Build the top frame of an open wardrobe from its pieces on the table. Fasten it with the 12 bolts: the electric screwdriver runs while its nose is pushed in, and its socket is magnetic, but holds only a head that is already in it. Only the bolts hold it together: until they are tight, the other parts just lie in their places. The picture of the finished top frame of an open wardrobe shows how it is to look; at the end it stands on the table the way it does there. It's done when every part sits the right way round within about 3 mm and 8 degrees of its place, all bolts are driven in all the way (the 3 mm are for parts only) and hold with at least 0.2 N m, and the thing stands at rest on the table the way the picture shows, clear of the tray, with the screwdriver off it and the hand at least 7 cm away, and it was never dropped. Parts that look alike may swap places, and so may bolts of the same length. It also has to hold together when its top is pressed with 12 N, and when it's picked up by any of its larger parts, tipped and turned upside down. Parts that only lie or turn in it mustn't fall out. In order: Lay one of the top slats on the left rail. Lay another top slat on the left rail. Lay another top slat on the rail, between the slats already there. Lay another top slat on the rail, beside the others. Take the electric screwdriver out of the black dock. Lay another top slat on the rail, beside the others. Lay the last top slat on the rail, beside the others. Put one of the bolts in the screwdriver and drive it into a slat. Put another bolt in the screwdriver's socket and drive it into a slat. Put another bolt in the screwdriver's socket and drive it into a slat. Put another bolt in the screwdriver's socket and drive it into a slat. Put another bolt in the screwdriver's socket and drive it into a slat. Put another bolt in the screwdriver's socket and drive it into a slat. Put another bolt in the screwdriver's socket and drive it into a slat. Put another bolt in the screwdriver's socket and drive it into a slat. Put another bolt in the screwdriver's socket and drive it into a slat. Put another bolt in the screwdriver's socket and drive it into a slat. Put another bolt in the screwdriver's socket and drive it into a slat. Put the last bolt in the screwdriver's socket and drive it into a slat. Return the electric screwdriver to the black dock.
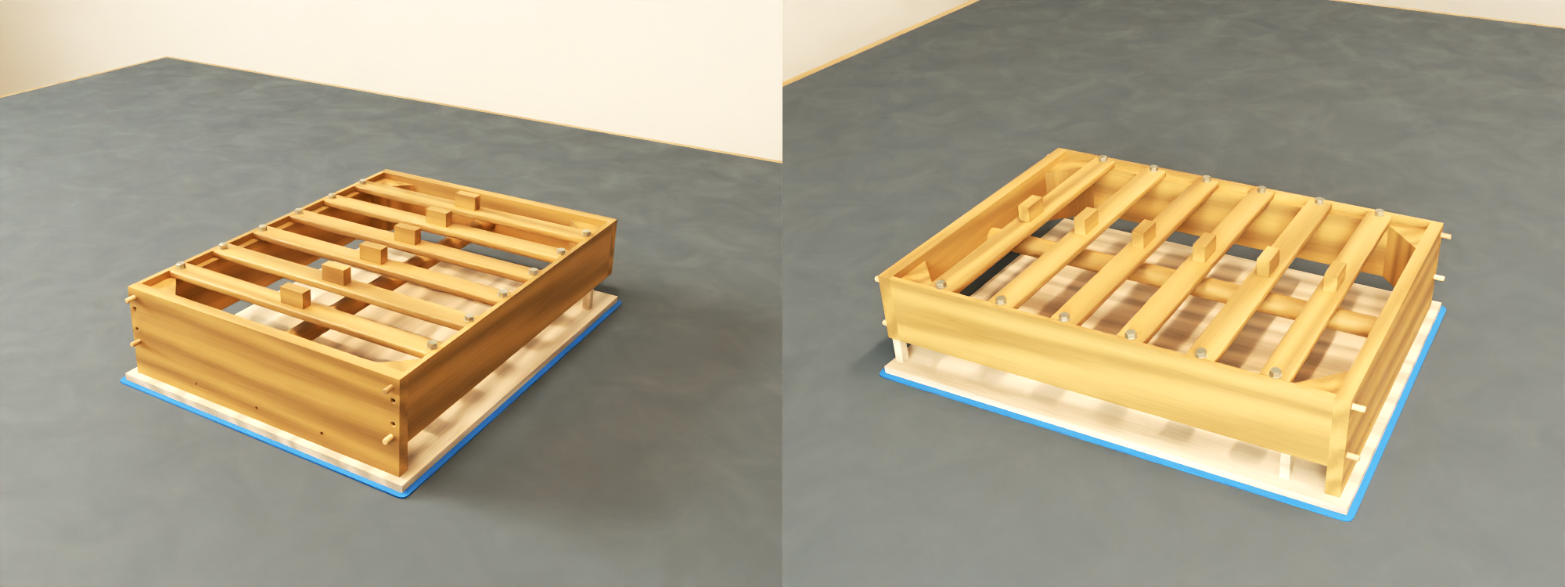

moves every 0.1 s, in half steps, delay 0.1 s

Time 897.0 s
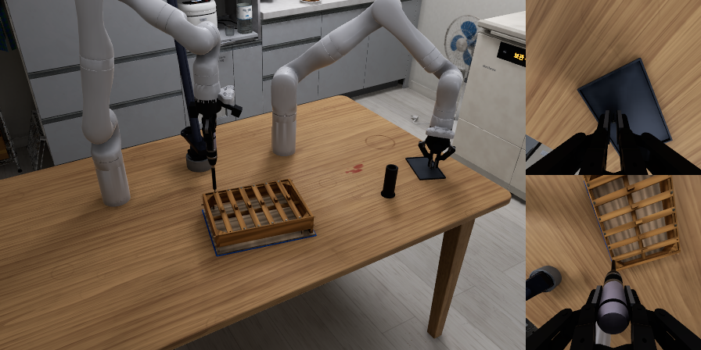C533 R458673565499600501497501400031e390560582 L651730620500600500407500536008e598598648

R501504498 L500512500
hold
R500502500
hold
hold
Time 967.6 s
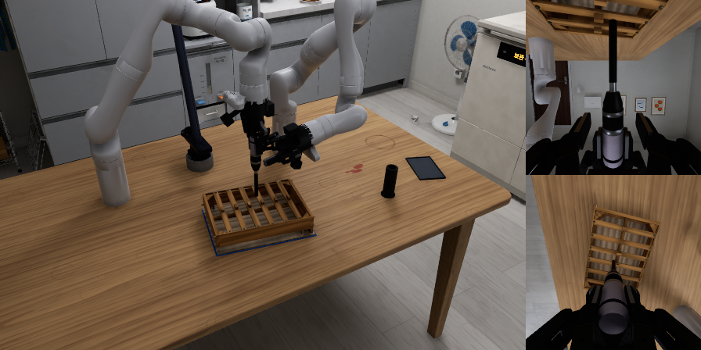C533 R492665545501600499452501588031e433580598 L493674545413517453548500412063e564586607

L483504490
L487502495
L491502495
L495502497
hold
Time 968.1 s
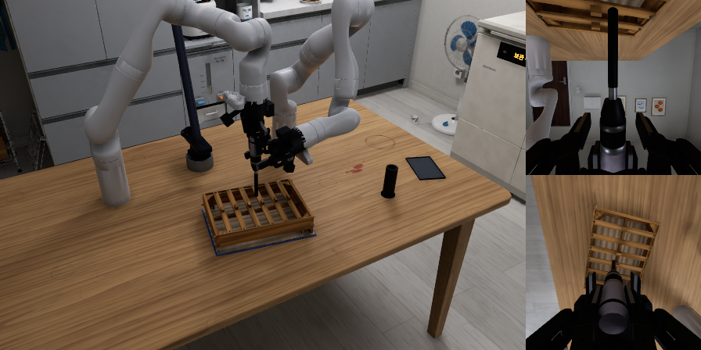C533 R492665545501600499452501588031e433580598 L489675543414517453548500412063e562587605

hold
L500498500500500500460
L500498500500500500460
L500500500500500500460
L500500500500500500460
L500500500500500500460
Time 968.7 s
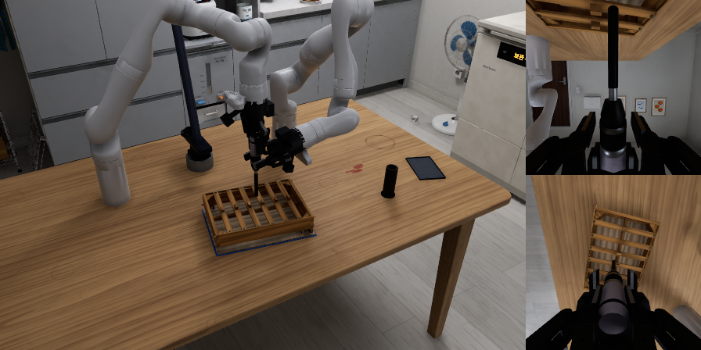C533 R492665545501600499452501588031e433580598 L489675543414517453548500412031e562587605

hold
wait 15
R500500500500500500525
hold
hold
hold
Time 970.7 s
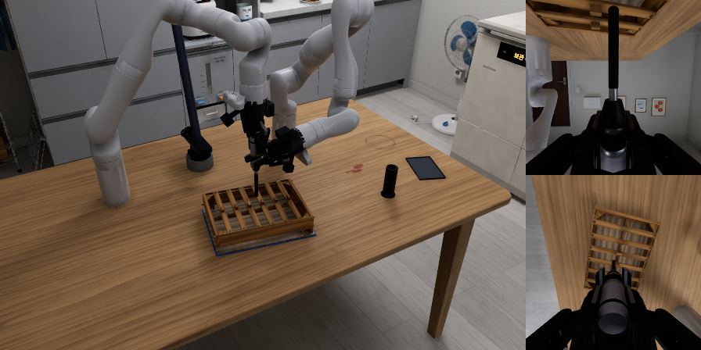C533 R492665545501600499452501588052e433580598 L489675543414517453548500412031e562587605

hold
hold
R500492500
R500476500
R500456500
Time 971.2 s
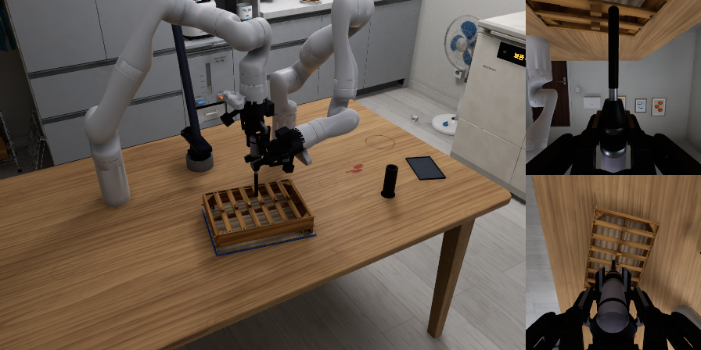C533 R492664545501600499452501588056e433579598 L489675543414517453548500412031e562587605

R501436498
R497434498
R486448492
R468470484
R439484470
